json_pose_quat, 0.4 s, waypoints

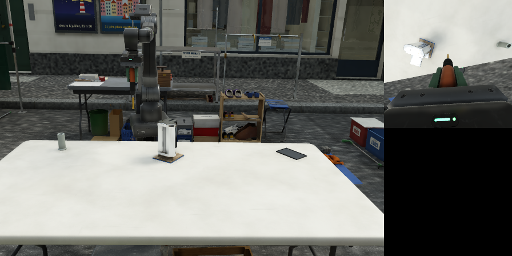R 456 -152 1187, -1 0 -100, -35 -94 0, 29. Base. Camera 2295 -313 1518, -92 25 -31, 25 97 2
{"arm": {"position": [0.456, -0.152, 1.187], "rotation": [0.001, 0.984, -0.178, -0.006], "gripper": 0.029}, "base": [0.000, 0.000, 0.000]}

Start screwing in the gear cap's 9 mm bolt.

{"arm": {"position": [0.519, -0.007, 1.189], "rotation": [0.003, 0.989, -0.146, -0.004], "gripper": 0.000}}
